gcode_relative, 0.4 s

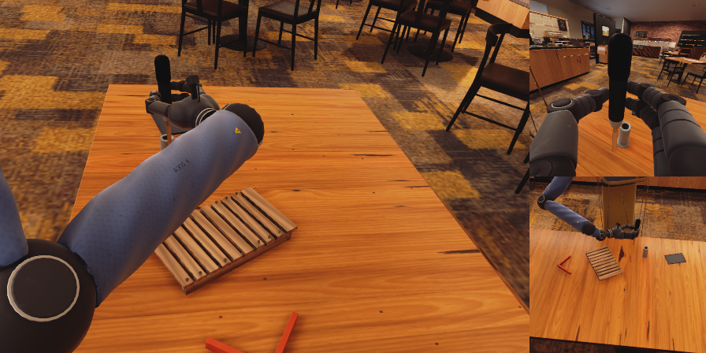R 573 -81 261, -11 99 -12, 99 11 0, 23, tips 0 -24 177, 15 21 178, -15 22 178. Base. Camera 274 -962 708, 46 67 -58, 86 -50 10

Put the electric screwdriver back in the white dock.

G91 G1 X22.8 Y71.1 Z-3.9 A4.9 B0.5 C0.6 S7.6
M100 (middle) 0.0 0.4 1.0
